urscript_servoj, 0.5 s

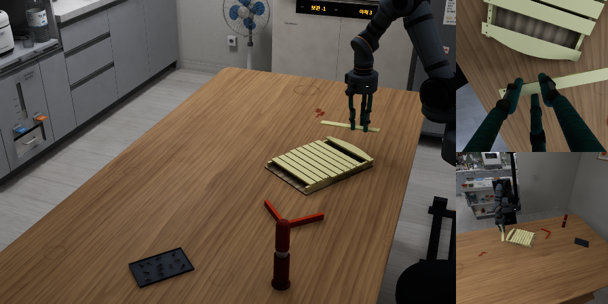R joints -39 73 28 119 -13 41 22, 434 -79 87, -5 0 -100, 90 44 -5, 35. Torso joints 704. Base. Camera 183 1660 945, 35 -80 -49, -92 -39 -2
servoj([-0.6794, 1.2675, 0.4872, 2.0803, -0.2342, 0.7188, 0.3858])
rq_move(184)
set_torso([0.704])
set_base([0.000, 0.000, 0.0000])

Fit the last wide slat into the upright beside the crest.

servoj([-0.8454, 1.2548, 0.4680, 2.1237, -0.1802, 0.7184, 0.8782])
rq_move(194)
